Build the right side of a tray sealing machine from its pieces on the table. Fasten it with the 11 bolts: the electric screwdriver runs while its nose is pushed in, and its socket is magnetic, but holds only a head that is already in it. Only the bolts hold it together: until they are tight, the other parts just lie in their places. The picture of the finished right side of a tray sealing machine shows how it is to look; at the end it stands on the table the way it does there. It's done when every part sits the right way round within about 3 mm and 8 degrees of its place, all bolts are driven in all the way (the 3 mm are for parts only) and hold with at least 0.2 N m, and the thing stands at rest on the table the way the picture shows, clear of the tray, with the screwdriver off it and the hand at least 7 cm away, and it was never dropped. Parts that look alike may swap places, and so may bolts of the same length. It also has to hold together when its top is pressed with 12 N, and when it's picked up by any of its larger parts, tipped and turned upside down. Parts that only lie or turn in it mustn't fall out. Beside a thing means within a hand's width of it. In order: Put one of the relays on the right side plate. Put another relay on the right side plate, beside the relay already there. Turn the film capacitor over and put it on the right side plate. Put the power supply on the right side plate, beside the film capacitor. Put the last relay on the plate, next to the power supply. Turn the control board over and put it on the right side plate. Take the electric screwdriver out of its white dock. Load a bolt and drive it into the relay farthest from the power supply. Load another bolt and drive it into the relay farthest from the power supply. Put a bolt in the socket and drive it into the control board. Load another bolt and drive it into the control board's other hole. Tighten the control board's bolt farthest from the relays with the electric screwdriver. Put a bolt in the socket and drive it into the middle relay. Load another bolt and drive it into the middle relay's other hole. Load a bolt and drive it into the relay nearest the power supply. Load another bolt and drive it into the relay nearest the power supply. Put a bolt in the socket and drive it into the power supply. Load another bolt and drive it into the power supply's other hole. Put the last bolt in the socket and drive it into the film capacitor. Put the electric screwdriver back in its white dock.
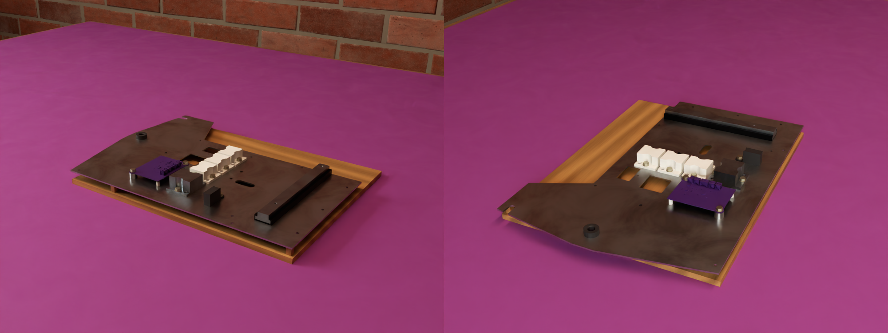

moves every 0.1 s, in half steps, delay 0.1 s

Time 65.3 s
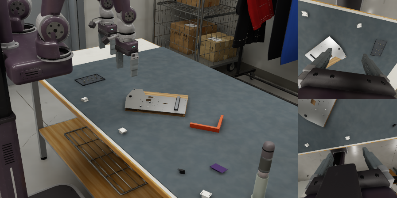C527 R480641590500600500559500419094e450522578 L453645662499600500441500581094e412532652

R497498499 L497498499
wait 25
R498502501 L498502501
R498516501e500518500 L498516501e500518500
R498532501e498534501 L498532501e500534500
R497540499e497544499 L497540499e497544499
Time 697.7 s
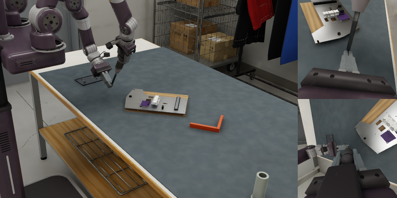C527 R471655663486585551567546441036e448547613 L454699677551567446428499431002e405595696

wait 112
R501490497
R506480493
R512474492
R513474494
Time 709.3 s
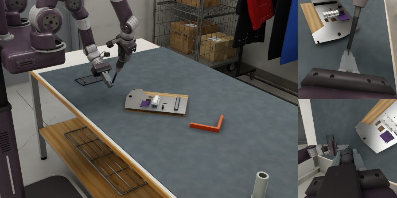C527 R472653662486585551567546441036e448546612 L454699677551566446428500431002e405595696

R507482497
hold
hold
hold
R499494498
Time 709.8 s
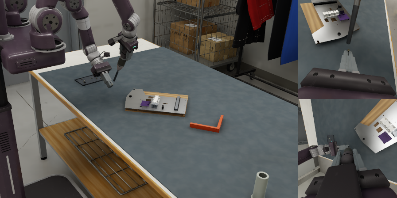C527 R474651662486585551567546441036e449544611 L454699677551566446428499431002e405595696

hold
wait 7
R497498499
R492504497
R487510495
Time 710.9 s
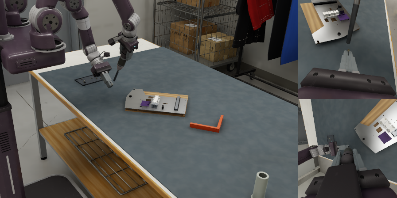C527 R474651662486585551567546441036e449545611 L454699677551566446428499431002e405595696

R488512497
R492512502
R492508502
R494504501
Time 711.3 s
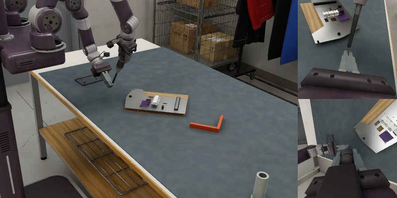C527 R472654662486585551567546441036e449546612 L454699677551566446428499431002e405595696

R496500502
R497500499
R497498499
hold
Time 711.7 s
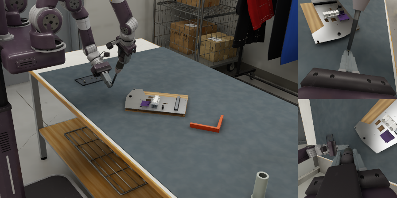C527 R471655662486585551567546441036e449547613 L454699677551566446428499431002e405595696

hold
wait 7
R497500499
R496502500
R496504500
